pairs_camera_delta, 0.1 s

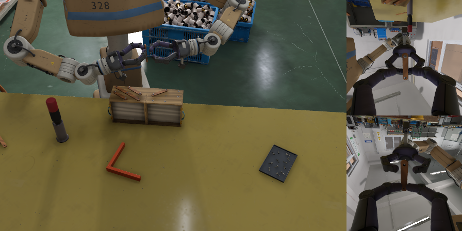R -98 -240 1233, 92 -39 -3, -26 -68 69, 7, tips 0 -12 130, 0 11 130. L -85 -226 1255, -96 18 -20, 27 68 -68, 30, tips 0 23 130, 0 -23 131. Base. Camera 1781, 1 -71 -70

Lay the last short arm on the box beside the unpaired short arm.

R: position x=+0 y=+0 z=+0 grip=-7 thumb thumb_x=+0 thumb_y=+6 thumb_z=-4 index index_x=+0 index_y=-8 index_z=-5 | L: position x=+0 y=+0 z=+0 rotation rx=+0.1 ry=+0.1 rz=-0.1 grip=+1 thumb thumb_x=+0 thumb_y=+0 thumb_z=+0 index index_x=+0 index_y=+1 index_z=+0
